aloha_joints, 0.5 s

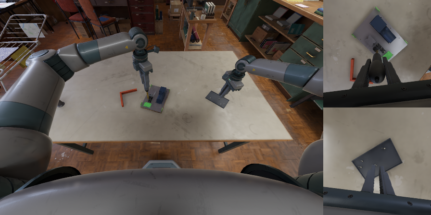R joints 82 58 -100 91 -96 72 -65, 621 -437 50, 4 0 -100, 99 17 4, 13. L joints 82 26 -82 96 -97 96 14, 620 94 167, 0 0 -100, -82 -57 0, 34. Torso joints 695. Base. Head -1 56. Camera 126 -2 647, 55 0 -84, -1 -100 0
[1.435, 0.447, -1.431, 1.670, -1.689, 1.668, 0.239, 0.27, 1.429, 1.013, -1.738, 1.581, -1.682, 1.252, -1.141, 0.10, 0.695, 0.000, 0.000, 0.000, -0.009, 0.986]

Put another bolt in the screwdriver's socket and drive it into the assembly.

[1.429, 0.448, -1.434, 1.671, -1.696, 1.662, 0.239, 0.19, 1.427, 1.033, -1.742, 1.623, -1.733, 1.209, -1.515, 0.13, 0.694, 0.000, 0.000, 0.000, -0.011, 0.986]
